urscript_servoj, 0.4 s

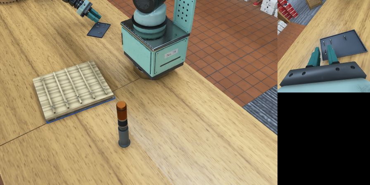R joints 70 88 -18 44 -5 95 -20, 30 -517 42, -52 60 -61, 80 59 -11, 27. Camera 645 818 912, -39 -57 -73, -82 57 -1
servoj([1.2202, 1.5338, -0.3221, 0.7749, -0.0896, 1.6613, -0.3535])
rq_move(182)

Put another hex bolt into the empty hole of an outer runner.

servoj([1.2232, 1.5559, -0.3200, 0.7545, -0.0874, 1.6602, -0.3489])
rq_move(228)
